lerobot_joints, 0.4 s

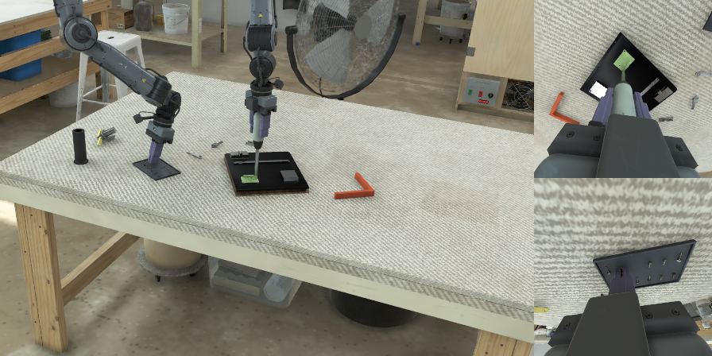R joints 18 4 -77 55 -40 -67 22, 232 -47 779, -1 -29 -96, 100 -3 0, 2. L joints 73 10 -125 55 -49 6 52, 539 146 945, 0 -1 -100, -100 0 0, 35. Torso joints 682. Base. Camera 1841 -1016 1663, -65 61 -45, 66 75 6
{"right_j1.pos": 18.0, "right_j2.pos": 3.9, "right_j3.pos": -77.4, "right_j4.pos": 55.1, "right_j5.pos": -40.2, "right_j6.pos": -67.5, "right_j7.pos": 21.6, "right_grip.pos": 2, "left_j1.pos": 73.2, "left_j2.pos": 10.2, "left_j3.pos": -124.9, "left_j4.pos": 54.6, "left_j5.pos": -49.4, "left_j6.pos": 6.4, "left_j7.pos": 52.2, "left_grip.pos": 37, "t1.pos": 681.8, "forward.pos": 0.0, "left.pos": 0.0, "turn_left.pos": 0.0}

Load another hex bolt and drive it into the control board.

{"right_j1.pos": 18.1, "right_j2.pos": 3.6, "right_j3.pos": -77.8, "right_j4.pos": 54.2, "right_j5.pos": -39.7, "right_j6.pos": -67.0, "right_j7.pos": 21.3, "right_grip.pos": 0, "left_j1.pos": 76.5, "left_j2.pos": 11.8, "left_j3.pos": -125.6, "left_j4.pos": 59.9, "left_j5.pos": -50.0, "left_j6.pos": 6.1, "left_j7.pos": 54.7, "left_grip.pos": 0, "t1.pos": 682.8, "forward.pos": 0.0, "left.pos": 0.0, "turn_left.pos": 0.0}
